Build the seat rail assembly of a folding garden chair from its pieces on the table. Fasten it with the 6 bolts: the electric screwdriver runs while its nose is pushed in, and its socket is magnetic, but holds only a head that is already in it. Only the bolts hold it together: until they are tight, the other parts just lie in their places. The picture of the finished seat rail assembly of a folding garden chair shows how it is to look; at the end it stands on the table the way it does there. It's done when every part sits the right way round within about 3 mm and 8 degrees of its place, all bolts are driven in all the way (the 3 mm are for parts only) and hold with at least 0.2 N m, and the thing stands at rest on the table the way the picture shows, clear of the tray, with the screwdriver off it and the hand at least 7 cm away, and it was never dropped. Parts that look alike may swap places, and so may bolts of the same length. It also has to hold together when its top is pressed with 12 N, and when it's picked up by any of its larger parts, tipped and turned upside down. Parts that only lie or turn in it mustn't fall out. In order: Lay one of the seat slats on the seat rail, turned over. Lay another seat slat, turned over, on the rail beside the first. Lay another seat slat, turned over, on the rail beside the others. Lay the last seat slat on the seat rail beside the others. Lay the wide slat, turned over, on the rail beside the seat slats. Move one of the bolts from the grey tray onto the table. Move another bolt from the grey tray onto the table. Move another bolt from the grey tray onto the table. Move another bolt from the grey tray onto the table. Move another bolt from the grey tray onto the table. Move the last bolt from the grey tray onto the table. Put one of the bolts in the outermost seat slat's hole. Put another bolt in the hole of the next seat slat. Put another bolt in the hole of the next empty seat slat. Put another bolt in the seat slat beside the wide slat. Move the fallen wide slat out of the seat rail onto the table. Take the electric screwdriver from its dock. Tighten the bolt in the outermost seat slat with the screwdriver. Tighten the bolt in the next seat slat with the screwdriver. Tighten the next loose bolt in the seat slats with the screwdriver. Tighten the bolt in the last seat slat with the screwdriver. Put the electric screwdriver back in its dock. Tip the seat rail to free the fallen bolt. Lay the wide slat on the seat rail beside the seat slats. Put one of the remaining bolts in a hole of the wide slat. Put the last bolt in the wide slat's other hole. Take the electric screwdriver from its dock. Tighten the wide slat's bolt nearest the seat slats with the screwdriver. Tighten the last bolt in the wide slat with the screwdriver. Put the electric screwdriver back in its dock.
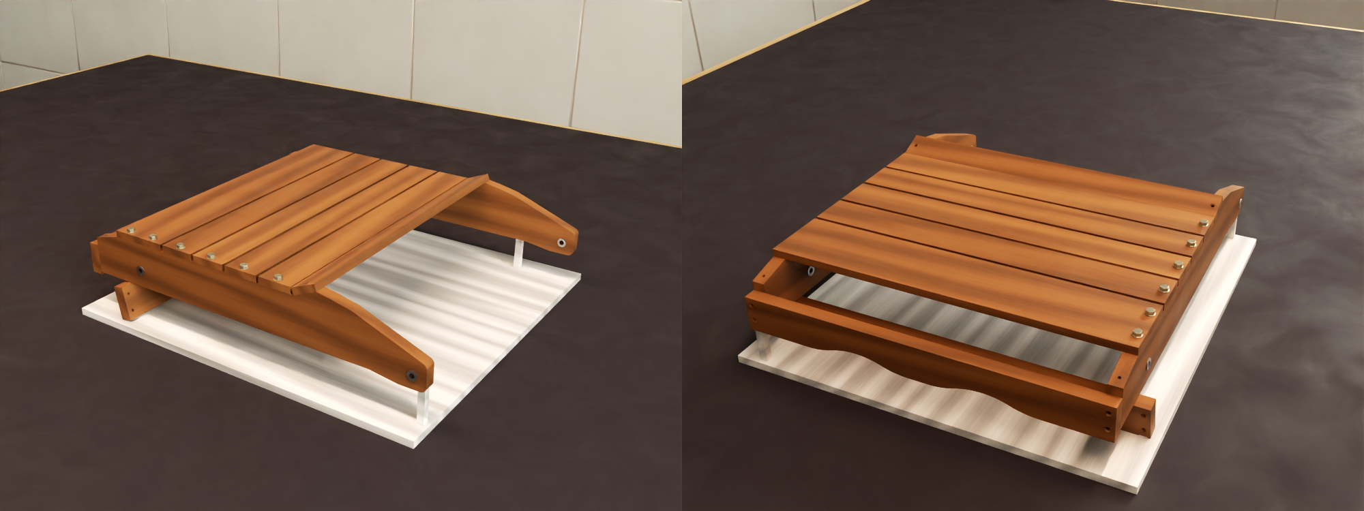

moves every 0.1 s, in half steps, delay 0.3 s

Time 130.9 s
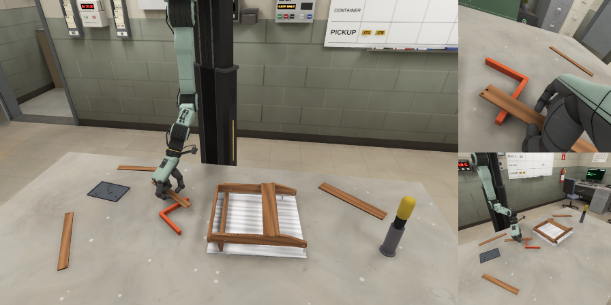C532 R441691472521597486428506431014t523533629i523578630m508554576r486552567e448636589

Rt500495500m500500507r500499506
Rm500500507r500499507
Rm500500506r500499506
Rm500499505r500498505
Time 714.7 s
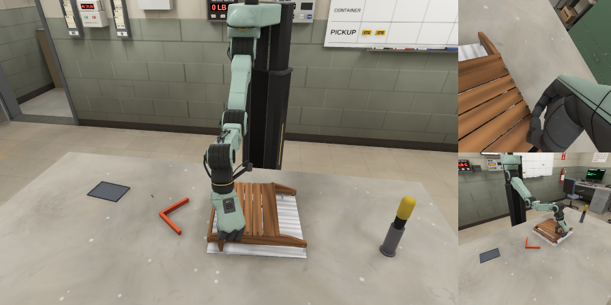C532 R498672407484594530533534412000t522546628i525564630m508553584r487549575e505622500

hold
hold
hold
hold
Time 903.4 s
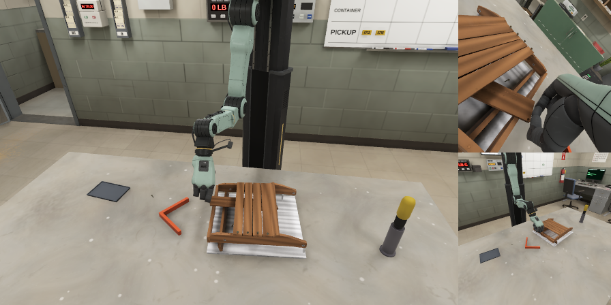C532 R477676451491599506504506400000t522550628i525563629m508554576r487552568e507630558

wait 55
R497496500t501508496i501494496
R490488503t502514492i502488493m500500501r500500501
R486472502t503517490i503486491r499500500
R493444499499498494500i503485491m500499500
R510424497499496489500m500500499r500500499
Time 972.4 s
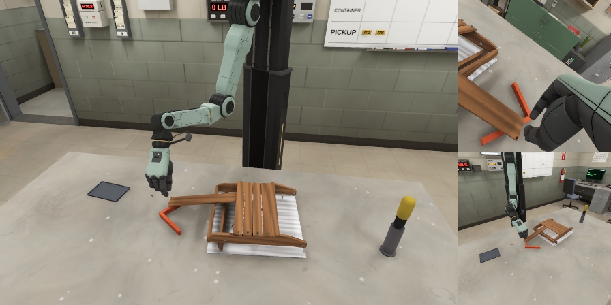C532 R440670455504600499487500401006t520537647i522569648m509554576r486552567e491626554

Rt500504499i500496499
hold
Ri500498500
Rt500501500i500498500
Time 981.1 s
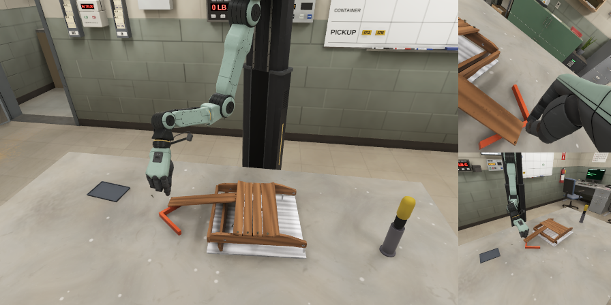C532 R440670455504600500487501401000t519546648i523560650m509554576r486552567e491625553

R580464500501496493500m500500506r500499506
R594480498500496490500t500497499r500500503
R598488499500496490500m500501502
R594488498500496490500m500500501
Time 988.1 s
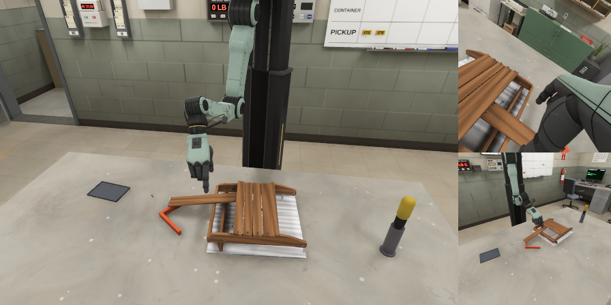C532 R480655454515599500493501400071t520494649i519614650m508552590r486549580e504630558

Rt500510493i501490486
Rt501511485i501496491
Rt502510482i501497492
Rt501507492i501497496
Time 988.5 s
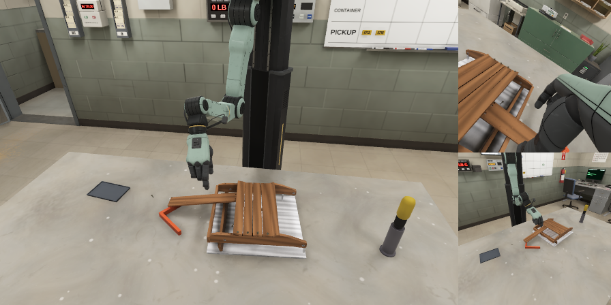C532 R480655454515599500493501400050t520507649i519600648m508552590r486549580e504630558

Rt499506503i502489492m500500498r500500498
Rt500512503i503485492m500499496r500500496
Rt500514500i502487494
Rt501496493i498508502m500500502r500500502
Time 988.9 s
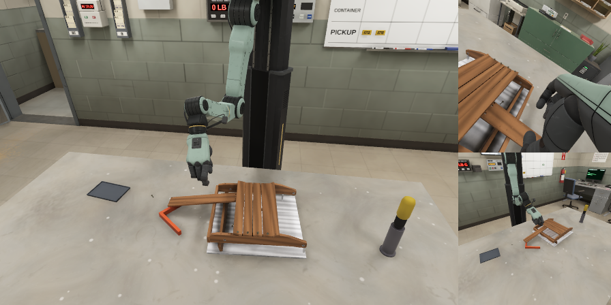C532 R480655454515599500493501400031t521522632i521591633m508552590r486549580e504630558

Ri498513504
Rm500501503
hold
hold
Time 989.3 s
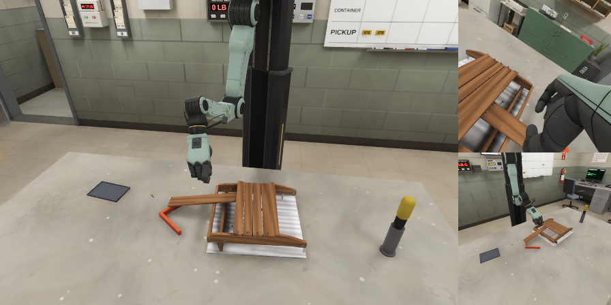C532 R480655454515599500493501400011t521534634i524577626m508551586r486549576e504630558

R500504500500500497500
R504516498502500494500
R505528497502500491500
R508540493500502487500
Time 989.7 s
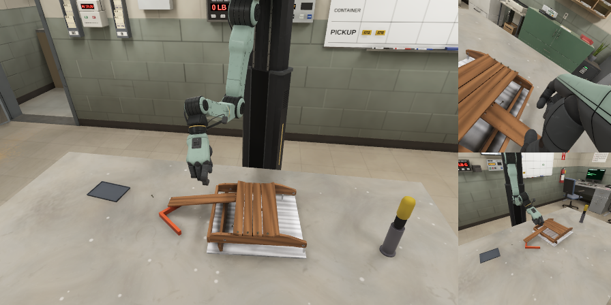C532 R480655454515599500493501400029t522523629i522590630m508552590r486549580e504630558

R509546495502502484500
R511548496502502484500
R511542496501502486500
R508530496500502490500
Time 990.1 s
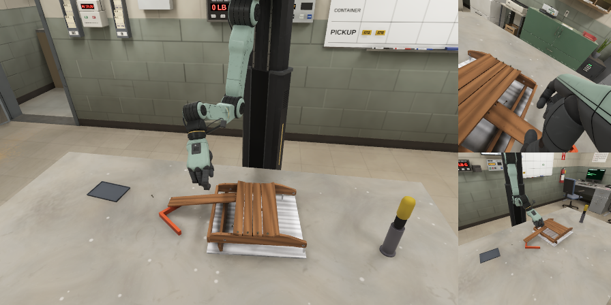C532 R482661453522598501492503400029t522523629i522590630m508552590r486549580e504630558

R504516498499500494500
R503506500500500497500
R500502500
hold
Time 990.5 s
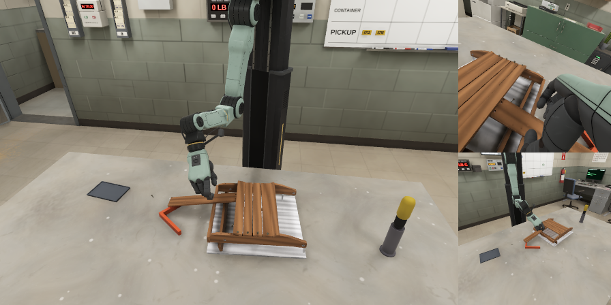C532 R484670453532595503492506401029t522523629i522590630m508552590r486549580e503629558

hold
hold
hold
hold
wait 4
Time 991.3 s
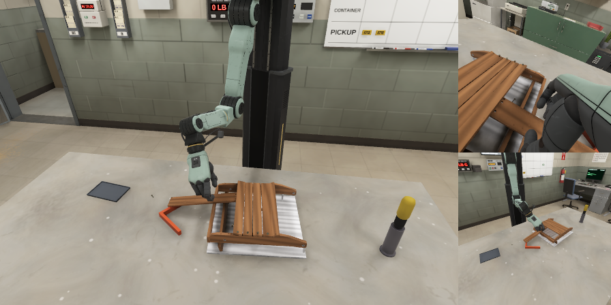C532 R484671453534594502492506401029t522523629i522590630m508552590r486549580e503629558

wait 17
R500502500
R500514500
R500526500
R500530500
R499526502
R499520502
R500514500
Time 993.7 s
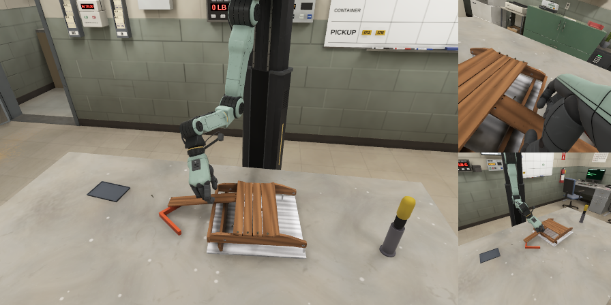C532 R484675452534594503492506401029t522523629i522590630m508552590r486549580e503629558

R500508500
hold
hold
hold
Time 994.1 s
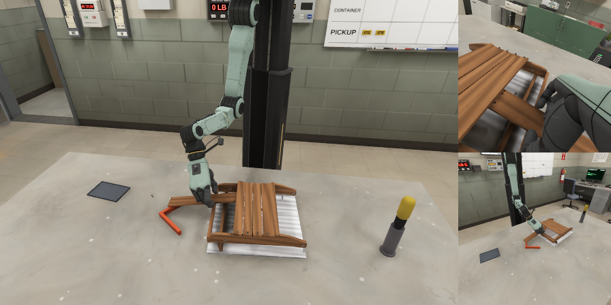C532 R484679453534594503492506401029t522523629i522590630m508552590r486549580e503630559

hold
hold
R500502500
hold
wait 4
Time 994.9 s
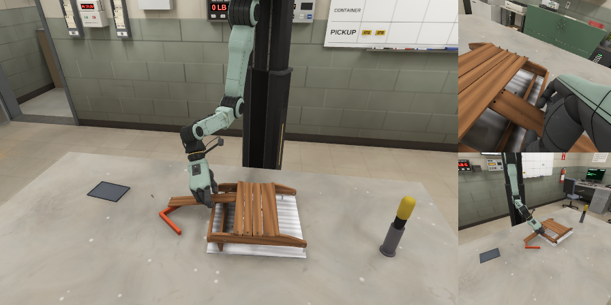C532 R484679453534594502492506401029t522523629i522590630m508552590r486549580e503630559

hold
R500502500
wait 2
R502502501
hold
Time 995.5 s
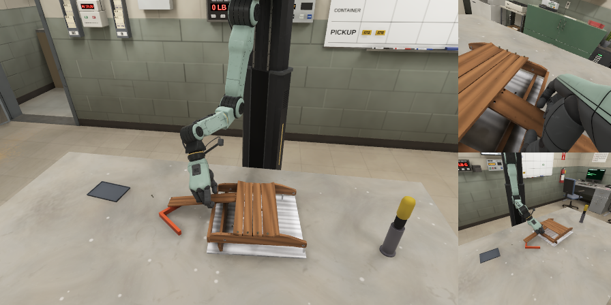C532 R484679453534594502492505400029t522523629i522590630m508552590r486549580e503630559

hold
R500502500
Ri499499501
hold
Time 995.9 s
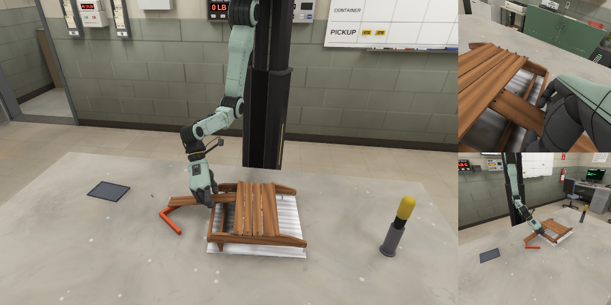C532 R484679453534594502492505400030t522523629i522590630m508552590r486549580e503630559

hold
R500502500502500501500i500500501
hold
hold
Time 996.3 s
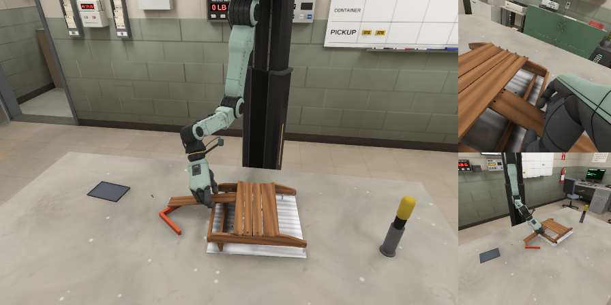C532 R484679453534594502492505400029t522523629i522590630m508552590r486549580e503630559

hold
hold
hold
hold
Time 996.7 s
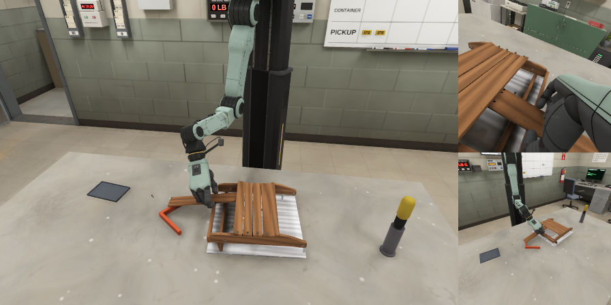C532 R484679452533594503492506401029t522523629i522590630m508552590r486549580e503630558

hold
hold
hold
hold
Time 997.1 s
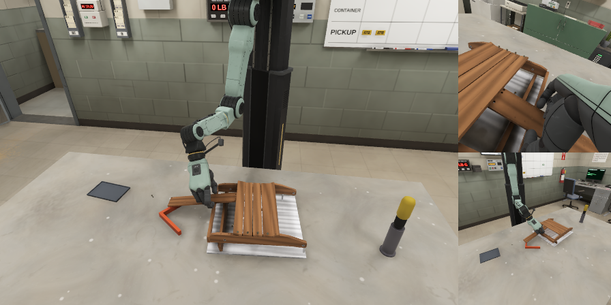C532 R484679452533594503492506401029t522523629i522590631m508552590r486549580e503630559

hold
hold
Ri499500500
hold
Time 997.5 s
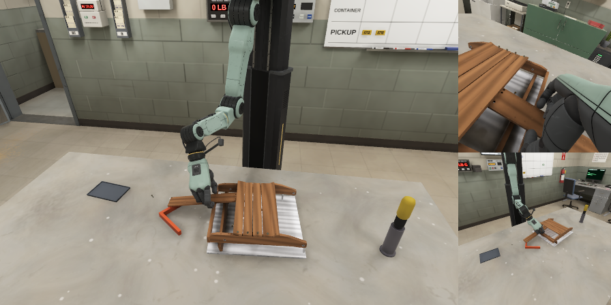C532 R484679452533594503492506401029t522523629i522590631m508552590r486549580e503630559

hold
R502502501500500500500
hold
Ri500499500
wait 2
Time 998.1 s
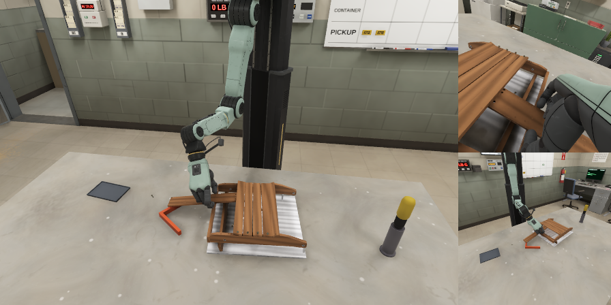C532 R484679453533594502491506401030t522523629i522590630m508552590r486549580e503630559

hold
Ri500500501
hold
Ri500501501
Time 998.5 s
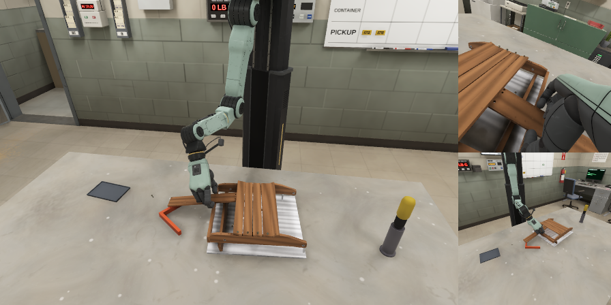C532 R484679453533594502491505401029t522523629i522589630m508552590r486549580e503630559

hold
hold
hold
hold
R500504500
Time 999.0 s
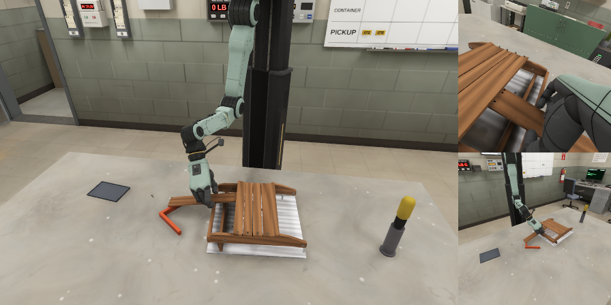C532 R484679453533594502491505401029t522523629i522590630m508552590r486549580e503630559

Ri500499500
Rt500503500i500496500
Rt500504499i500495500
R502504501
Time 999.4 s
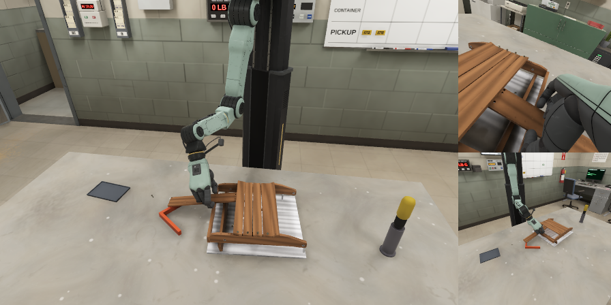C532 R484679453533594502492505401030t522523629i522590630m508552590r486549580e503630559

Rt500498500i500496500
Ri500496501
Ri500496501
Ri500496501
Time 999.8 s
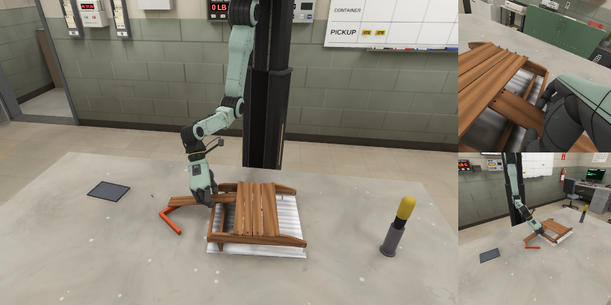C532 R484679453533594502491505401025t522525628i522586630m508552590r486549580e503630559

Ri500499500
Rt500504499i500498499m500500499r500500499
Rt501507498i501495498m500500496r500500496
Rt501509498i501492498
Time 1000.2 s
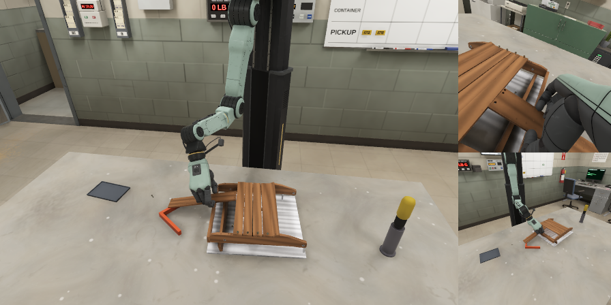C532 R484679452533594502491505401026t522523629i523582630m508552590r486549580e503630559

Rm500500496r500500496
Rt500508498i501490498m500500496r500500497
Rt500509497m500500496r500500497
Rt500508498i501493499m500500496r500501497
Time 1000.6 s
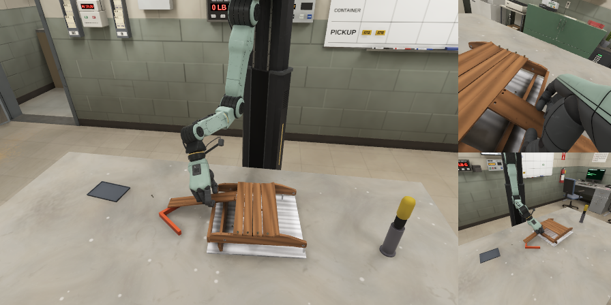C532 R484679453533594502492506401024t522525629i523583630m508553587r486549577e503630559

Rt500507498i500496500m500500496r500501497
Ri500495500m500500496r500501497
Rt501508498i501494500m500500497r500501497
Rt500506499i500495501m500501497r500501497
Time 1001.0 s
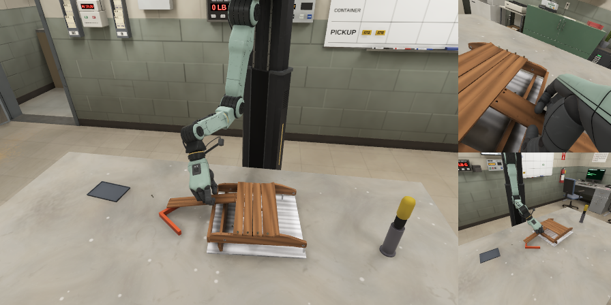C532 R484679453533594502491505400014t522530628i524574627m508553581r486549572e503630559

Rt500506499i500496501r500501498
Rt500507498i500496500m500501499r500501499
Rt500507498i500496500
Rt500507498i500496500
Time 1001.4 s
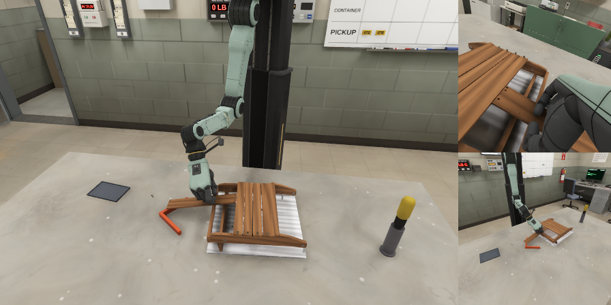C532 R484679453533594502491505401005t523536627i525568627m508553577r486551568e503630559

Rt500506499i500497501
Rt500506499i500497501
Ri500497501
Rt501506499i501497500
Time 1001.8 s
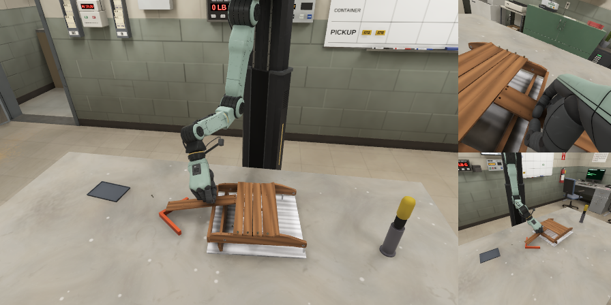C532 R484679453533594502491505401000t523542626i526563626m508554576r486552567e503630559

Ri500496500
Rt501506499
Rt501507498i501496499
Rt501508498i501497499
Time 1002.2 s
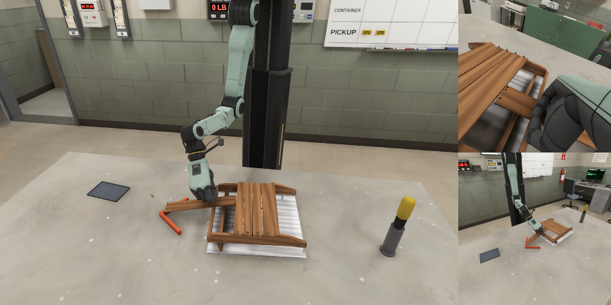C532 R484679453533594502491505401000t522546626i526559627m508554576r486552567e503630559

Ri501495498
Ri500497499
Rt502507498
Rt502505499i499499500
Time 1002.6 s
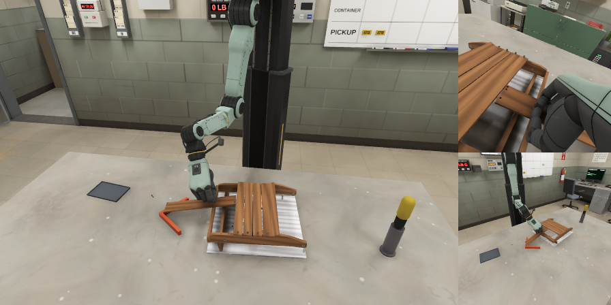C532 R484679453533594502491505401000t522547626i527558628m508554576r486552567e503630559

R500506500t502507498i500494498
hold
Rt502503499i499500500m500500501r500500501
Rt503502500i499502501
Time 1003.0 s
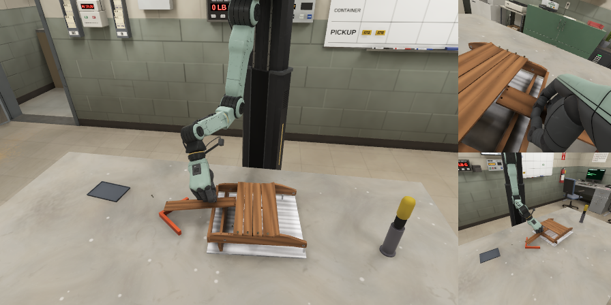C532 R484679453533594502492505400000t521549627i527558628m508554576r486552567e503630559

Rm500500501
Rt504507497i501496498m500499502r500499502
Rt503508497m500500501r500500501
Rm500500499r500500499
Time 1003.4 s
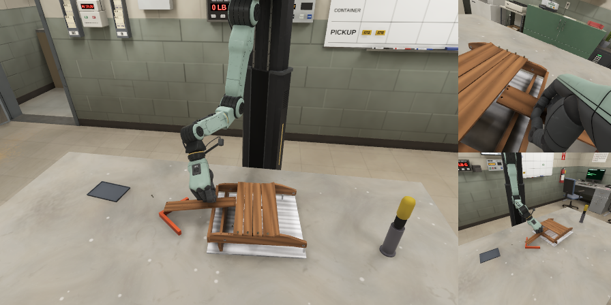C532 R484679453533594502491505400000t519548627i526559628m508554577r486552568e503630559

hold
Rt502505498i500497499
hold
Rm500500501r500500501
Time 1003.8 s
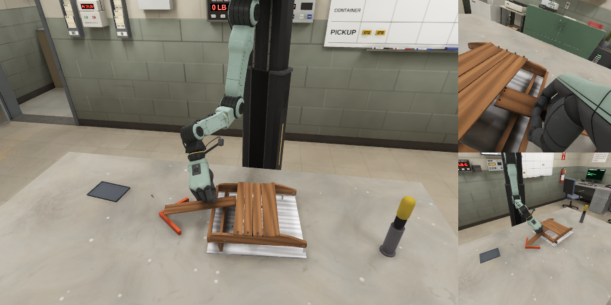C532 R484679453533594502491505401000t521549627i527559628m508554578r486551569e503630559

hold
Ri500497499
Rt503506498
Ri500496498m500500499r500500499
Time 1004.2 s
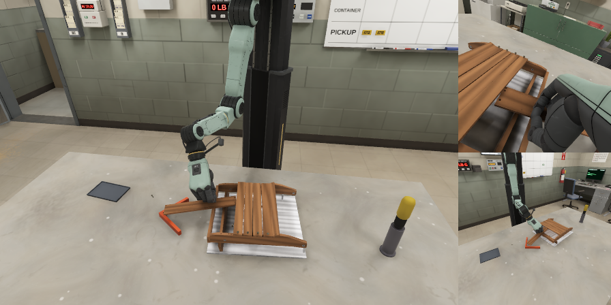C532 R484679452533594502492505401000t521550627i527559628m508554577r486551568e503630559

Rt502505498i500497499
Rt502498500i499505501m500499504r500499503
Rt502489502i498516502m500500507r500499506
Rt501484503i497520502m499501509r500498511
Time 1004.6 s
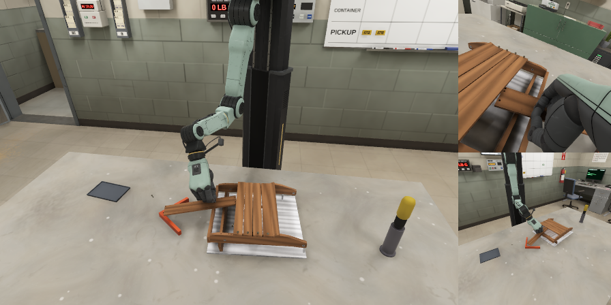C532 R484679453533594502492505400000t521549627i526559628m508554577r486551569e503630559

Rt500487502i497518503m499500507r500498508
Rt500493500i498514503m500499506
Ri498511504
Ri498509504
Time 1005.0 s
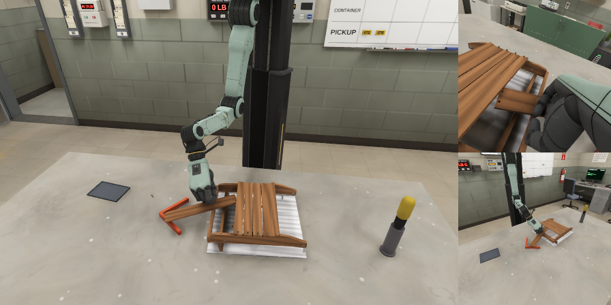C532 R484679453533594502491505400003t522539629i525570627m508553584r486550575e503630559

R501506498t500497500i498511504
R501502498t500494500i498515503
R501492498t500490501i498516502
R501474498i498514502
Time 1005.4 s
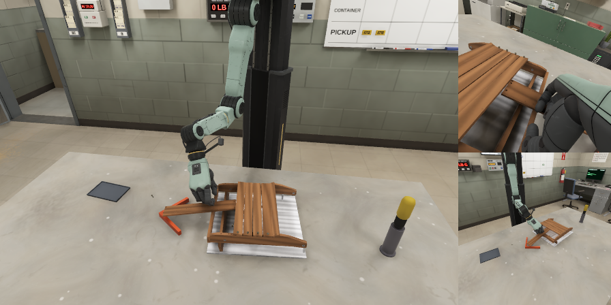C532 R484679453533594502492505400014t522533629i523579628m508552590r486548579e503630559

R501462498t500496500
R500464500i500496500
R500474500i501493499
Ri501493499
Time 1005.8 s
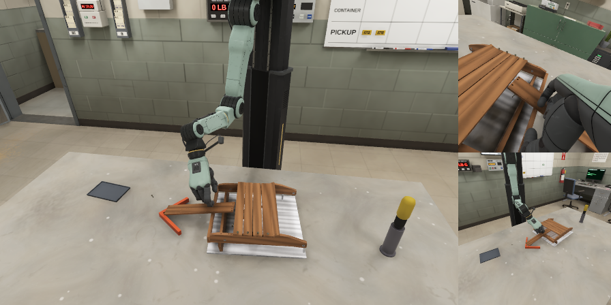C532 R484676453533594502491505401032t522523629i521596631m508552590r486548579e503630559

hold
R500500500
hold
hold
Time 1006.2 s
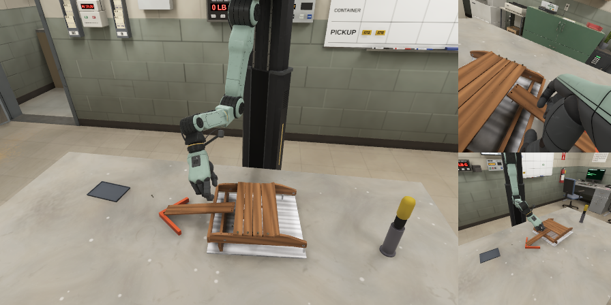C532 R484670453533594502491505401031t522523629i521592631m508552590r486548579e503629558

hold
hold
hold
hold
